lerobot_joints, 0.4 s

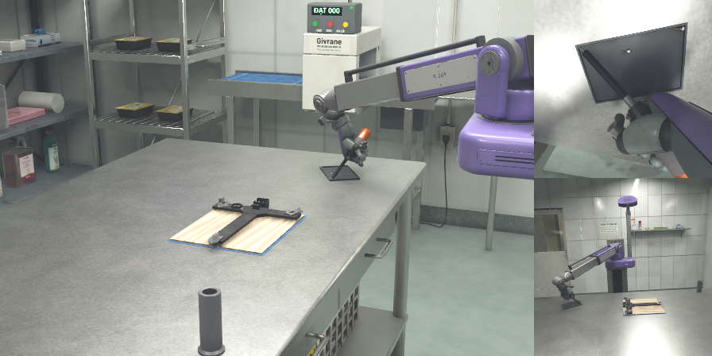R joints 35 74 277 -19 -107 -12, 490 -386 56, -92 27 -29, 21 -27 -94, 0, tips 36 65 102, 19 32 73, 5 29 74, -8 26 70, -21 27 70. Torso joints 684. Base. Camera -70 1789 652, 37 -89 -28, -92 -38 -1
{"j1.pos": 35.5, "j2.pos": 74.4, "j3.pos": 277.3, "j4.pos": -18.6, "j5.pos": -106.6, "j6.pos": -12.5, "grip.pos": 0, "thumb_x.pos": 36.0, "thumb_y.pos": 65.4, "thumb_z.pos": 101.7, "index_x.pos": 18.9, "index_y.pos": 31.6, "index_z.pos": 73.4, "middle_x.pos": 5.5, "middle_y.pos": 28.6, "middle_z.pos": 73.9, "ring_x.pos": -8.4, "ring_y.pos": 25.6, "ring_z.pos": 69.6, "little_x.pos": -20.6, "little_y.pos": 27.0, "little_z.pos": 69.6, "t1.pos": 684.5, "forward.pos": 0.0, "left.pos": 0.0, "turn_left.pos": 0.0}

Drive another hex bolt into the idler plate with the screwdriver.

{"j1.pos": 35.5, "j2.pos": 74.2, "j3.pos": 292.7, "j4.pos": -18.7, "j5.pos": -112.2, "j6.pos": -10.5, "grip.pos": 0, "thumb_x.pos": 34.5, "thumb_y.pos": 67.5, "thumb_z.pos": 100.0, "index_x.pos": 19.8, "index_y.pos": 31.2, "index_z.pos": 68.6, "middle_x.pos": 5.5, "middle_y.pos": 28.2, "middle_z.pos": 72.0, "ring_x.pos": -8.6, "ring_y.pos": 28.6, "ring_z.pos": 53.6, "little_x.pos": -17.5, "little_y.pos": 27.2, "little_z.pos": 51.7, "t1.pos": 684.4, "forward.pos": 0.0, "left.pos": 0.1, "turn_left.pos": 0.0}
